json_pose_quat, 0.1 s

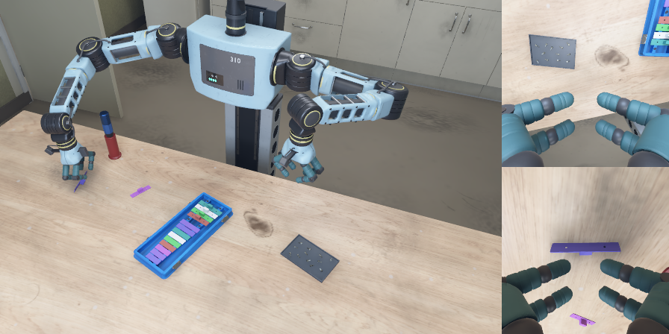R 478 -367 36, -4 14 -99, -96 -29 0, 30, tips 19 -23 109, 19 23 109, -19 23 109, -19 -23 109. L 363 339 231, 0 0 -100, -18 -98 0, 23, tips 19 20 109, 19 -20 109, -19 -20 109, -19 20 109. Base. Camera 1151 543 987, -68 -29 -67, -42 91 3
{"right": {"position": [0.478, -0.367, 0.036], "rotation": [0.043, -0.802, 0.592, 0.059], "gripper": 0.030, "thumb": [0.019, -0.023, 0.109], "index": [0.019, 0.023, 0.109], "middle": [-0.019, 0.023, 0.109], "ring": [-0.019, -0.023, 0.109]}, "left": {"position": [0.363, 0.339, 0.231], "rotation": [0.001, 0.996, -0.091, 0.000], "gripper": 0.023, "thumb": [0.019, 0.020, 0.109], "index": [0.019, -0.020, 0.109], "middle": [-0.019, -0.020, 0.109], "ring": [-0.019, 0.020, 0.109]}, "base": [0.000, 0.000, 0.000]}

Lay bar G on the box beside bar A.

{"right": {"position": [0.478, -0.367, 0.034], "rotation": [0.042, -0.803, 0.592, 0.055], "index": [0.019, 0.024, 0.109], "ring": [-0.019, -0.023, 0.110]}, "left": {"position": [0.363, 0.340, 0.231], "thumb": [0.019, 0.019, 0.109], "index": [0.019, -0.019, 0.109], "ring": [-0.019, 0.019, 0.109]}}
